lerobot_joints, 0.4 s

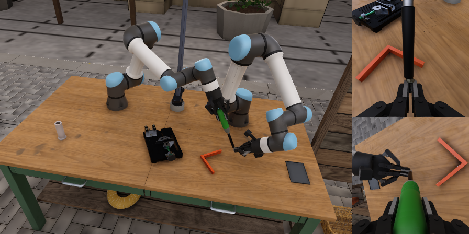R joints 52 28 78 136 84 -113, 415 293 276, 22 46 -86, -18 -85 -49, 33. L joints -32 15 112 81 66 22, 467 402 114, -34 -70 -63, -90 43 0, 4. Camera 1505 226 1048, -79 -12 -60, -18 98 3
{"right_j1.pos": 51.9, "right_j2.pos": 27.6, "right_j3.pos": 78.1, "right_j4.pos": 135.6, "right_j5.pos": 83.7, "right_j6.pos": -112.8, "right_grip.pos": 39, "left_j1.pos": -32.5, "left_j2.pos": 15.1, "left_j3.pos": 112.1, "left_j4.pos": 80.9, "left_j5.pos": 65.8, "left_j6.pos": 21.7, "left_grip.pos": 4}

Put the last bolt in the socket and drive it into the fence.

{"right_j1.pos": 51.9, "right_j2.pos": 28.0, "right_j3.pos": 77.9, "right_j4.pos": 135.5, "right_j5.pos": 83.8, "right_j6.pos": -113.0, "right_grip.pos": 28, "left_j1.pos": -32.5, "left_j2.pos": 15.1, "left_j3.pos": 112.0, "left_j4.pos": 80.4, "left_j5.pos": 65.6, "left_j6.pos": 21.6, "left_grip.pos": 0}
